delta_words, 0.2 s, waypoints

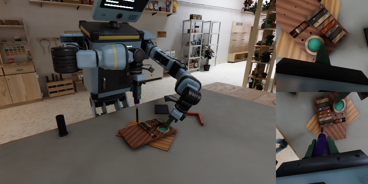R -16 274 766, 0 100 0, 50 0 -86, 34. L 141 428 731, -48 85 24, 44 0 90, 0. Base. Camera 472, -1 31 95, 100 3 0

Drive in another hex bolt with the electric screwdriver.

R right 4 down 1 away 1 tipaway 0 close 14 L down 8 away 2 tipaway 0 open 1 B500500500
